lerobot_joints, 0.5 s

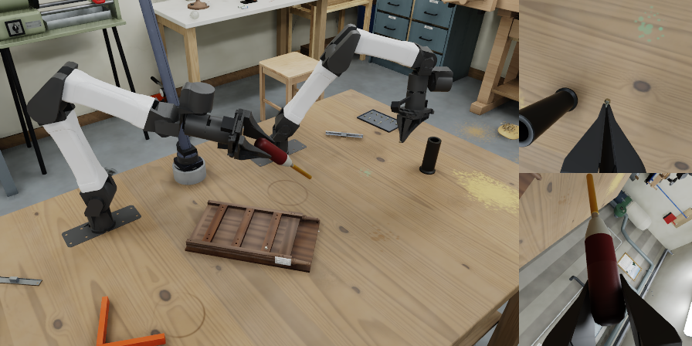R joints 54 -12 126 -12 97 36, 321 63 233, 67 71 -20, -52 65 56, 35. L joints -54 34 71 77 75 40, 341 564 89, 19 -17 -97, -98 -8 -18, 2. Camera 1027 -464 782, -67 47 -58, 59 81 -2
{"right_j1.pos": 53.5, "right_j2.pos": -12.0, "right_j3.pos": 126.0, "right_j4.pos": -12.3, "right_j5.pos": 96.8, "right_j6.pos": 36.4, "right_grip.pos": 47, "left_j1.pos": -53.8, "left_j2.pos": 33.9, "left_j3.pos": 70.9, "left_j4.pos": 76.7, "left_j5.pos": 75.1, "left_j6.pos": 39.5, "left_grip.pos": 3}

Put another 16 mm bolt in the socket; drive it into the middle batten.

{"right_j1.pos": 53.5, "right_j2.pos": -12.0, "right_j3.pos": 126.0, "right_j4.pos": -12.3, "right_j5.pos": 96.8, "right_j6.pos": 36.4, "right_grip.pos": 40, "left_j1.pos": -41.7, "left_j2.pos": 25.1, "left_j3.pos": 85.0, "left_j4.pos": 72.4, "left_j5.pos": 67.0, "left_j6.pos": 48.9, "left_grip.pos": 1}
